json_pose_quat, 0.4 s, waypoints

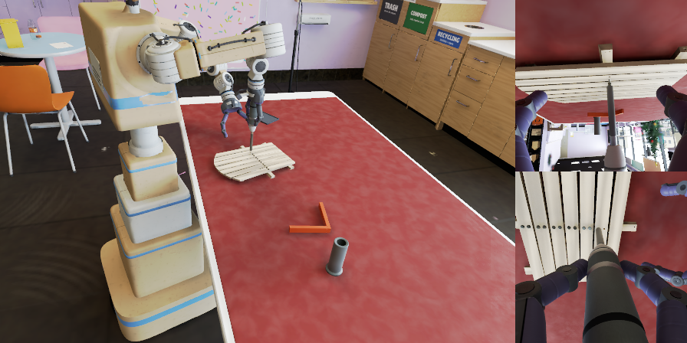R 404 -125 167, 4 7 -100, 0 100 7, 25, tips 0 -19 145, 0 24 147. L 394 -27 74, -3 -71 -70, 100 -5 1, 109, tips 0 63 146, 0 -62 147. Base. Camera -248 -1185 758, 45 70 -56, 86 -51 6
{"right": {"position": [0.404, -0.125, 0.167], "rotation": [0.019, -0.001, 0.999, 0.036], "gripper": 0.025, "thumb": [0.000, -0.019, 0.145], "index": [0.000, 0.024, 0.147]}, "left": {"position": [0.394, -0.027, 0.074], "rotation": [0.269, 0.671, 0.634, -0.275], "gripper": 0.109, "thumb": [0.000, 0.063, 0.146], "index": [0.000, -0.062, 0.147]}, "base": [0.000, 0.000, 0.000]}

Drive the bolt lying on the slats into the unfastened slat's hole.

{"right": {"position": [0.404, -0.125, 0.165], "gripper": 0.010, "thumb": [0.000, 0.006, 0.133], "index": [0.000, -0.015, 0.127]}, "left": {"index": [0.000, -0.063, 0.147]}}
